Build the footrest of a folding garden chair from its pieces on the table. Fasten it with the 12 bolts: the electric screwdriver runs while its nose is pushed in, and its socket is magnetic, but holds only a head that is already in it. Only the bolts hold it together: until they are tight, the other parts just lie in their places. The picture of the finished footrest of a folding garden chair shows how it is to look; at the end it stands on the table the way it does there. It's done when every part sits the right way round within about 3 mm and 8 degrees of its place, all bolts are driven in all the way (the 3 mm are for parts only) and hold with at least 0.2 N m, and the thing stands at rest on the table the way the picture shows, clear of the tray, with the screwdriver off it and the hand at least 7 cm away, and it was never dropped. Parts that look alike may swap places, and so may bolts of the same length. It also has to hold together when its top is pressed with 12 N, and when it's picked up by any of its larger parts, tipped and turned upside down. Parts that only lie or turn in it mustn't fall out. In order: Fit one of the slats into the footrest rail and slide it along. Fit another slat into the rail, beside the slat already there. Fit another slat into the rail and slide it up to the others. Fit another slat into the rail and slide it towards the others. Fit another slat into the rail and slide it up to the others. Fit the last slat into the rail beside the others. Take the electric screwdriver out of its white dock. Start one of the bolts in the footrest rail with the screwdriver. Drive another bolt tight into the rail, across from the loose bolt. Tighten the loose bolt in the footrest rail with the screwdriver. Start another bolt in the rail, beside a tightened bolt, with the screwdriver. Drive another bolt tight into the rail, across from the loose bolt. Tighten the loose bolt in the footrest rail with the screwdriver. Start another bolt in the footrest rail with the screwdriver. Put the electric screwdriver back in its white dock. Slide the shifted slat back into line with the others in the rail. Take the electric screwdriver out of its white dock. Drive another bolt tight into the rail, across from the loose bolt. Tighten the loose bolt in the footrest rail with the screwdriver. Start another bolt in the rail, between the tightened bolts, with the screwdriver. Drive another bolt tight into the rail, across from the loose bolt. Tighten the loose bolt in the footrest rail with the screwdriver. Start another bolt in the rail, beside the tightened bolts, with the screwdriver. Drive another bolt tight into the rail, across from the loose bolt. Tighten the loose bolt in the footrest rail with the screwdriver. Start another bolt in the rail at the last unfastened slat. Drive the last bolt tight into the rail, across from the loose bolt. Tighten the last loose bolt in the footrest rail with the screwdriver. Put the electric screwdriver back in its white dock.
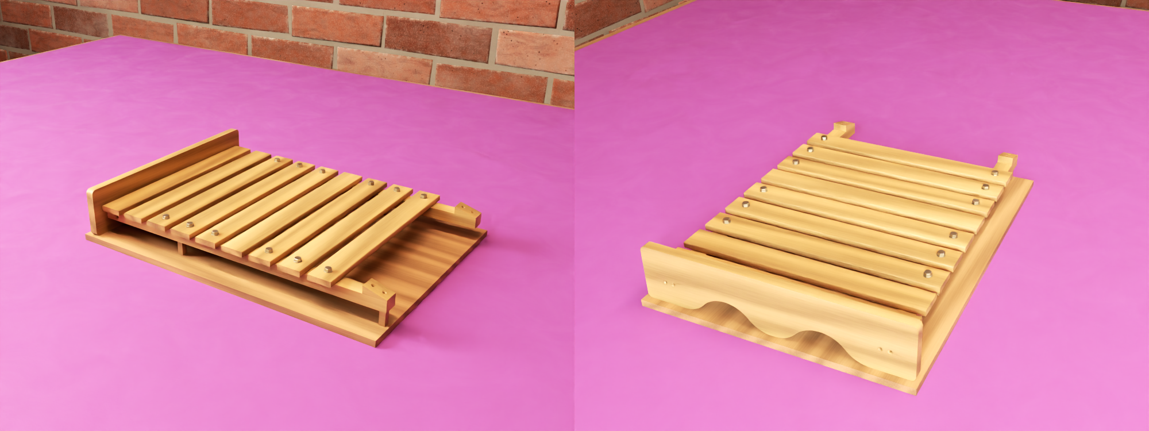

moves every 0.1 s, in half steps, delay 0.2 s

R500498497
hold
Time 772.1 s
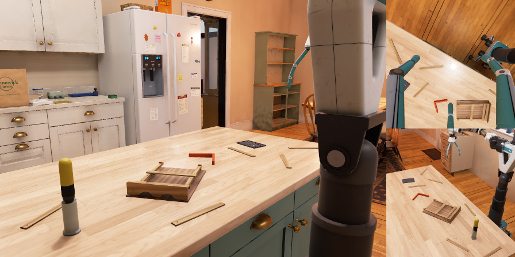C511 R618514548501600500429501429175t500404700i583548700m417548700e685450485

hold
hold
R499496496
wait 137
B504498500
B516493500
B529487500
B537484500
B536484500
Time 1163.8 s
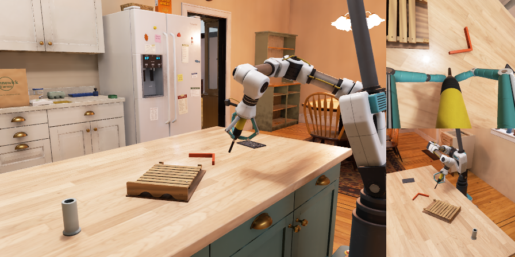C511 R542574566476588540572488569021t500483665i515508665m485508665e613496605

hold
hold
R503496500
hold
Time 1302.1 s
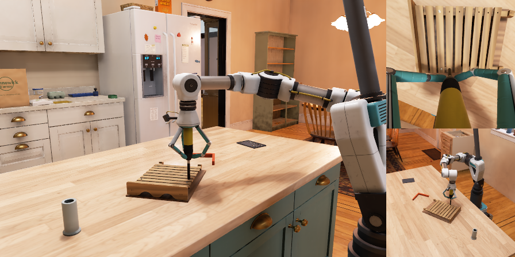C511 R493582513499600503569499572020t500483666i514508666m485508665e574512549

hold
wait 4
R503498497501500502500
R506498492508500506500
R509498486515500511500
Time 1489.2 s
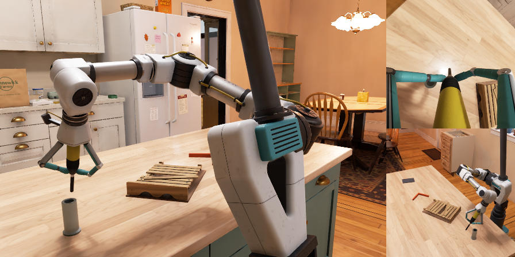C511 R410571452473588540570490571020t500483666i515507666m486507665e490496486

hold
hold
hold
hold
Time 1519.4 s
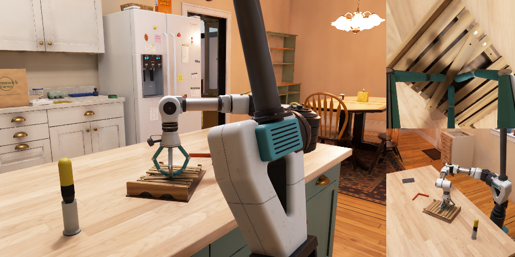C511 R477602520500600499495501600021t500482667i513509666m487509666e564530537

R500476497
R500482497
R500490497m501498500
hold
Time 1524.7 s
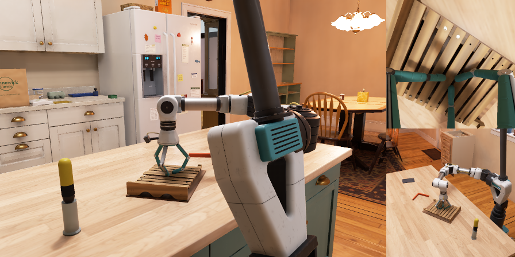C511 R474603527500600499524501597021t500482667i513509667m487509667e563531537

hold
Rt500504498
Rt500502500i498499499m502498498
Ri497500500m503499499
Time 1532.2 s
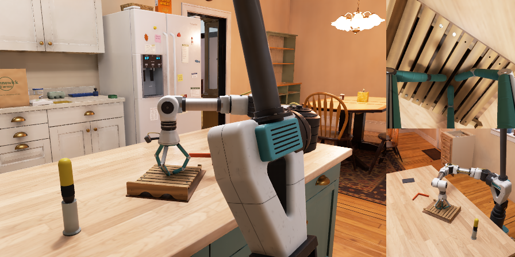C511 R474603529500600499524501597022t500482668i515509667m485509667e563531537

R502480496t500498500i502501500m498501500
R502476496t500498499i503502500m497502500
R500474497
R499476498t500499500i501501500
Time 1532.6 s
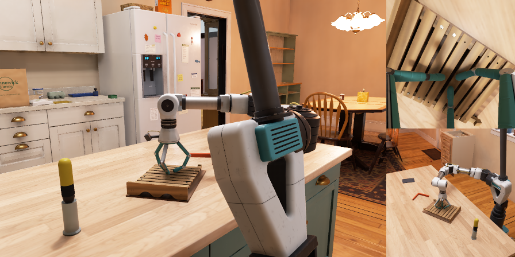C511 R474600529499600499524501597028t500479668i518510668m483510667e563530537

R497484497
hold
hold
R500496497
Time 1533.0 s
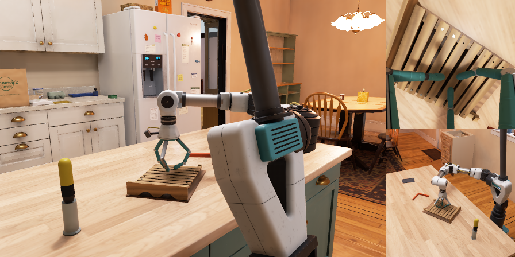C511 R474598529499600499524501597030t500478668i519511668m481511667e563529537

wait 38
R500496497
R499480496
R496458493t500499500i501501500m499501500
R485432479
R474414459t500498500i501501500
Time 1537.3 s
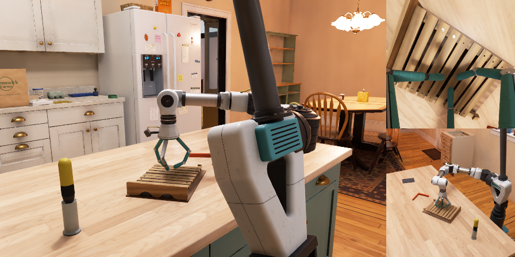C511 R474595528499600499524501597031t500478668i519511668m481511667e563528537

R461404444t500498500i502501500m498501500
R456400435e444452489
R456400432t500498500i503501500m497501500
R455398431i501500500m499500500
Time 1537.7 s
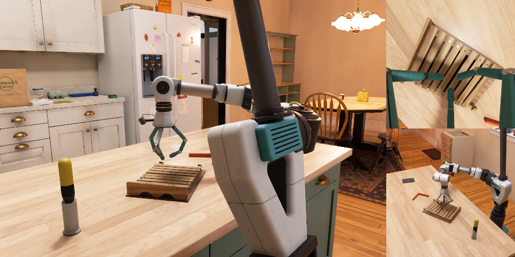C511 R469580521499600499524501597036t500476668i521512668m479512668e556521535

R455398431t500497500i502501500m498501500
R456396432t500498500e440440472
R455398434t500497500i503502500m497502500e444426464
R453398435t500499500i501501500m499501500e448414457
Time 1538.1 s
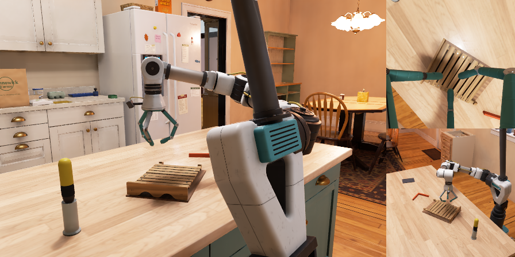C511 R461564510500600499524501597041t500473668i523513668m477513668e545512532

R451410429t500498500i502501500m498501500
R450430425
R442456415
R440474404
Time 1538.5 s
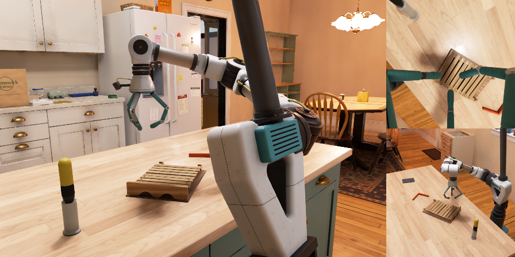C511 R453549499500600499524501597046t500470668i525515668m475515668e535499524

R434488396e421482452
R428496396
R427500397
R428500396500498500500
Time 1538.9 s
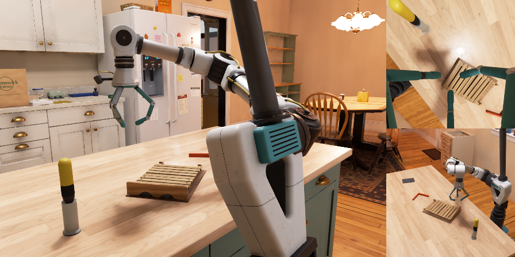C511 R442546483500600499524501597047t500470668i526515668m474515668e521495516

R429500393
R426502393
R424502394e419496419
R427502394
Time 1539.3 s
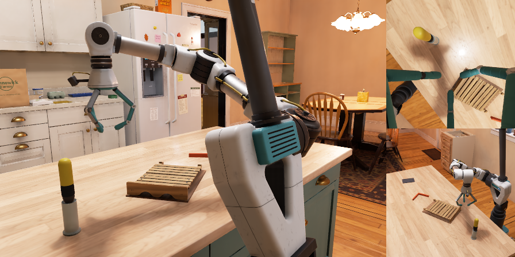C511 R430546465501600499523500597047t500470668i526515668m474515668e506494504

R431502396
R435504401
R443504420
R457500439
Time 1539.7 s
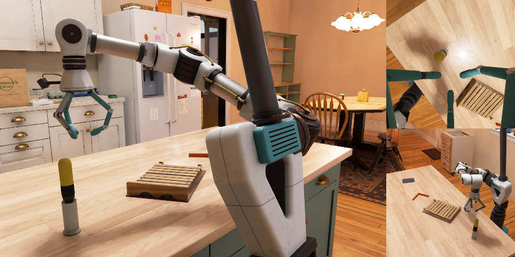C511 R419546450501600499523500597047t500470668i526515668m474515668e497493493

R475498461
hold
hold
hold
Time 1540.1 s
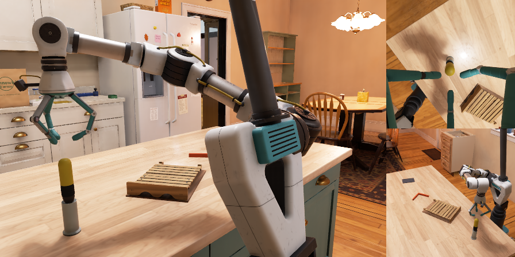C511 R412547440500600499523500597047t500470668i526515668m474515668e488494480

hold
hold
hold
hold
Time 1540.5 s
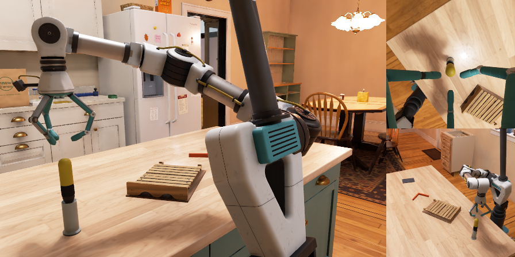C511 R411547440500600499523501597047t500470668i526515668m474515668e489494481

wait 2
R500500497
R502514499498500501500
R503530500496500501500
R504546502494500502500
R505554503
R504564499
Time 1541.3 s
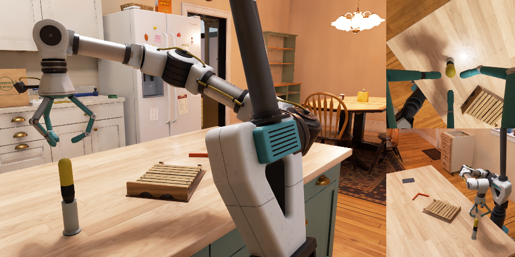C511 R412549440500600498523502597047t500470668i526515668m474515668e489495482

R502570496498500501500
R500576494
R500578494
R502580496
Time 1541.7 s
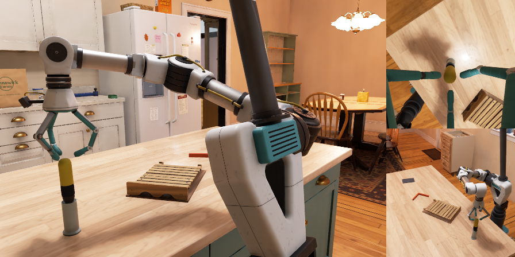C511 R412559441499600496523504597047t500470668i526515668m474515668e489500487

R502582496
R500584497
R500580497
R500566497
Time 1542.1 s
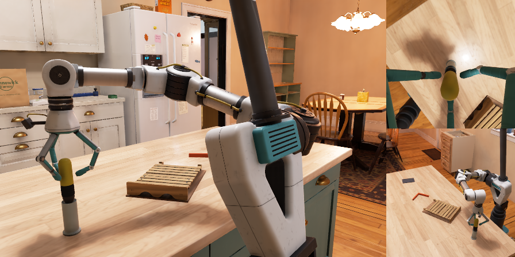C511 R412575440499600496523504597047t500470668i526515668m474515668e488509491

R500548497
R500526497
hold
hold
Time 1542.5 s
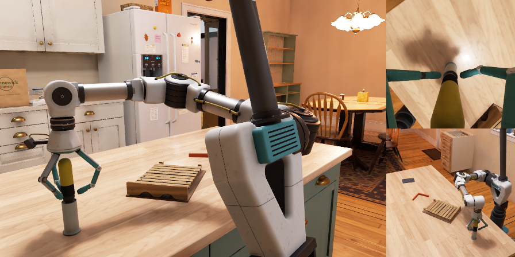C511 R412586440499600496523504597047t500470668i526515668m474515668e487514492

hold
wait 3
R500502497
R502506496
R502510496
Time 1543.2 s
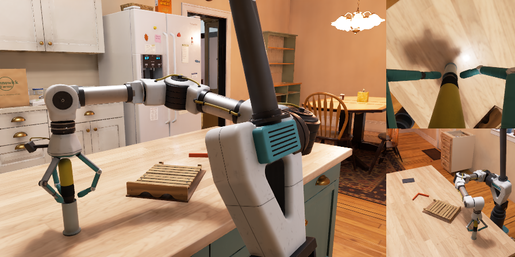C511 R412587440498600496523504597047t500470668i526515668m474515668e487514492

R502510496
R502510496
R500510497
R500510497
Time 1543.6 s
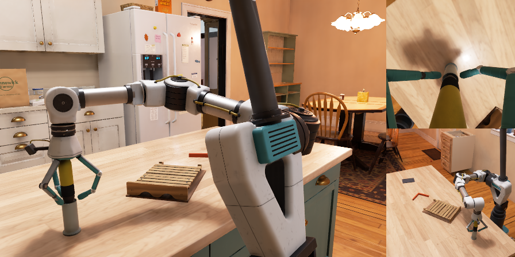C511 R412589440498600496523504597047t500470668i526515668m474515668e487515493

R500508497
R500498497
hold
hold
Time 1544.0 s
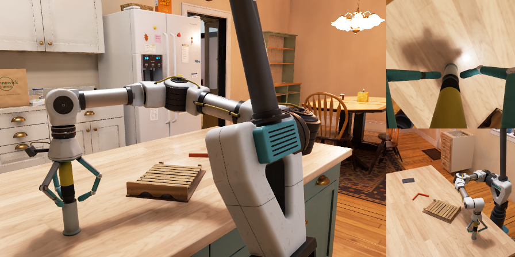C511 R412590440498600496523504597047t500470668i526515668m474515668e487516493

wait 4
R502498496
R503494497
R503490497t500504500i497498500m504498500
Rt500509500i492495500m509495500
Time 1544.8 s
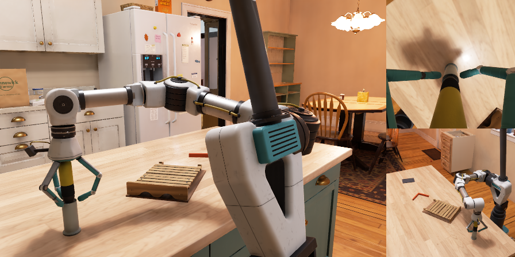C511 R412589440498600496523504597047t500470668i526515668m474515668e487515493

R500494497t500512500i489494500m511494500
Rt500512500i489494500m511494500
Rt500503498i497498498m503498498
Rt500511491i486492490m514492490
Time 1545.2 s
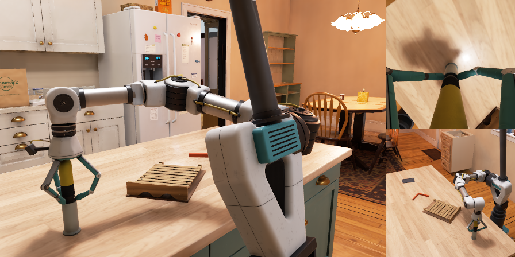C511 R412588440498600496523504597027t500480668i518510668m483510668e487515493

Rt500520484i476486481m524486481
Rt500523483i473484479m528484479
Rt500521487i473484481m527484481
R502492499t500519489
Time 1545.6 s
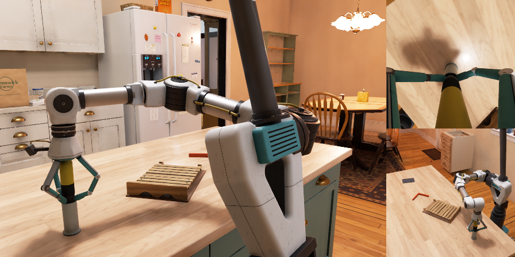C511 R412589440499600496523504597023t500484664i516509666m484509666e487515493

hold
R500494497
Ri474485482
hold
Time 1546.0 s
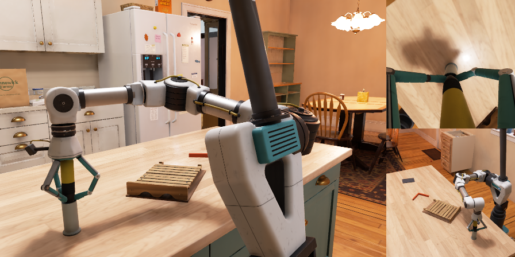C511 R412588440498600496523504597022t500484664i516509666m484509666e487515493

hold
Ri473485481
Rm527485481
R502494499
R502488499
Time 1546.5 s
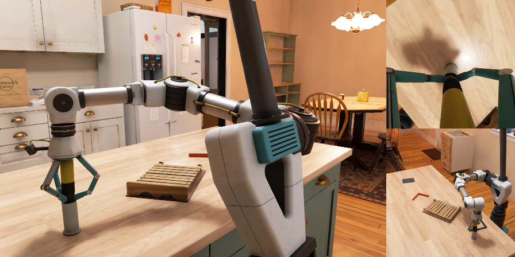C511 R412588440498600496523504597022t500484664i516510666m484509666e487515493

R502478499t500518490
R502472499
R500466497
R500452497
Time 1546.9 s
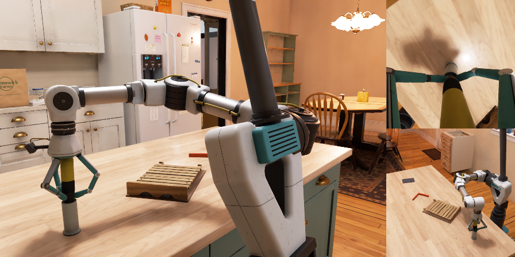C511 R412586440498600496523504597022t500484664i516510666m485510666e487514492

R500438497
R502422496
R502414499
R502412499
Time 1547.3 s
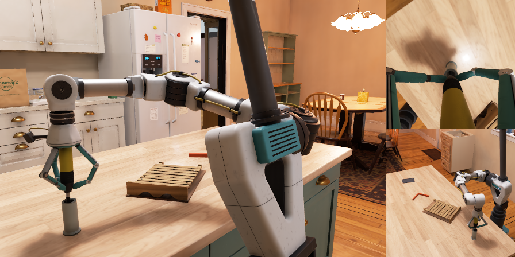C511 R412577440498600496523504597022t500484664i516510666m485510666e488510491

R500416500
R500430497t500518491
R500448497
R502470499i473485480m527485480
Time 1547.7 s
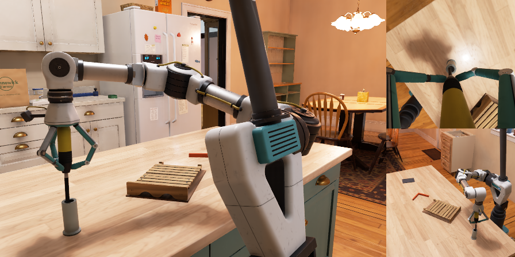C511 R412564440498600496523505597022t500484664i516509666m485510666e489503489

hold
hold
hold
hold
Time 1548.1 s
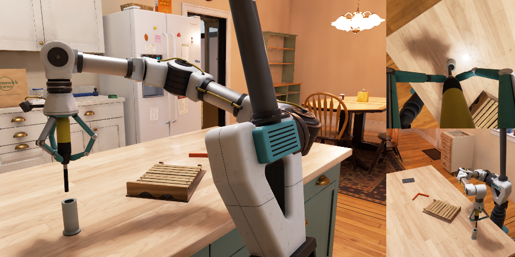C511 R412560440498600496523504597022t500484664i516509666m485510666e489502488

hold
Rt500517491
Rm528485480
Ri472486480
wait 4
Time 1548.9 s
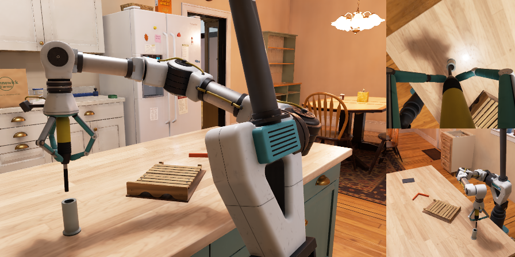C511 R412561440498600496523504597022t500484664i516510666m485510666e489502488

B500498500
B500493500
B500486500
R507494502 B500479500
Rt500517492 B500473500
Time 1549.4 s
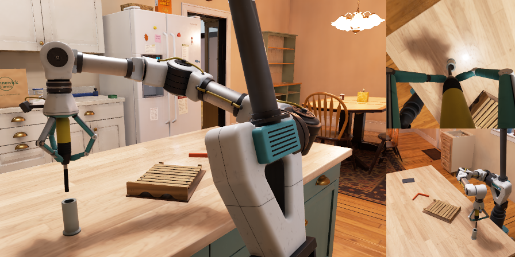C511 R413561441499600496523504597022t500484664i516510666m485510666e491502490

B500468500
B500463500
B500459500
Ri472485479m528485479 B500455500
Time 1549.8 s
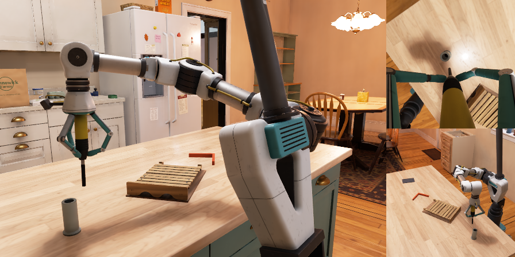C511 R422560451498600496523504597022t500484665i516510666m484510666e498502498

B500450500
B500444500
Ri472486479m528486479 B500439500
B500435500
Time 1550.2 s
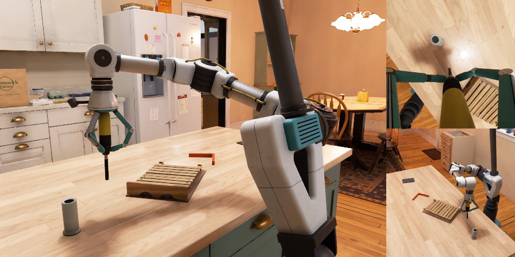C511 R437561466499600496523504597022t500484665i516510666m485510666e515502515

B501432500
Rt500516492 B501431500
B500430500
B500429500
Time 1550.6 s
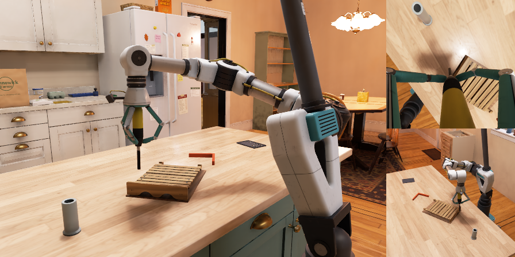C511 R456560486498600496523505597022t500484665i516510666m485510666e530502532

B500427500
B500426500
B500425500
B500425500
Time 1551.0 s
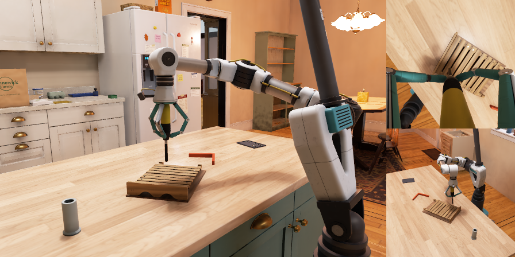C511 R479561510499600496523504597022t500484665i516510666m485510666e556502558

B500426500
B500429500
B500432500
B500435500
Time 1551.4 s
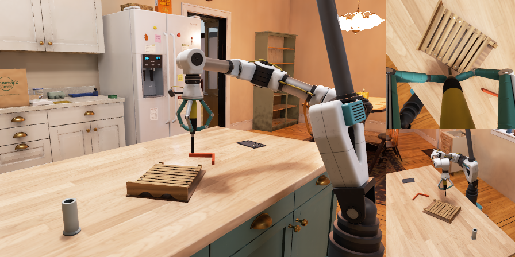C511 R503560534498600496523505597022t500484665i516510666m485510666e579502582

Rm529486479 B500437500
Rt500516493 B500440500
B500443500
B500447500
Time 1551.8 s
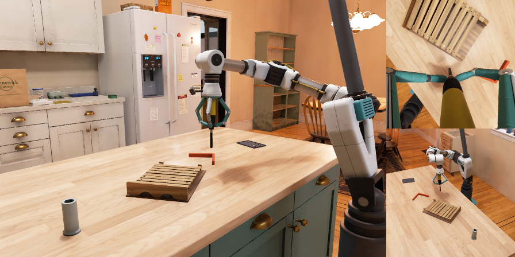C511 R521561553499600496523504597022t500484665i516510666m485510666e597502601

Ri471486478 B500452500
Rt500516492 B500458500
B500464500
B500470500
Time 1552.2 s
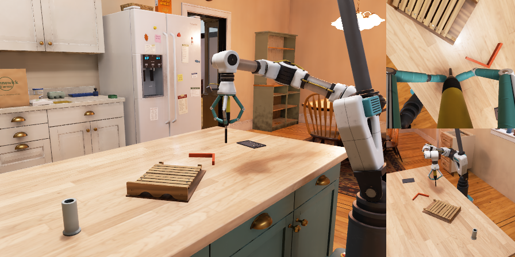C511 R535560568498600495523505597022t500484665i516510666m485510666e609502613

B501475500
B501480500
Rm529485478 B500485500
B499491499
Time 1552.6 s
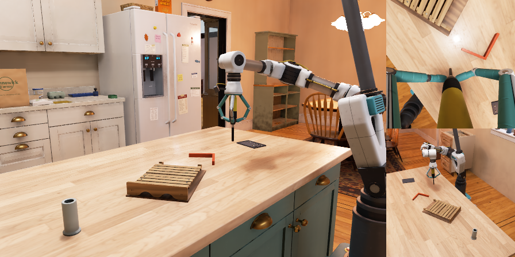C511 R543561576499600496523504597022t500484665i516510666m485510666e619502624

hold
hold
hold
hold
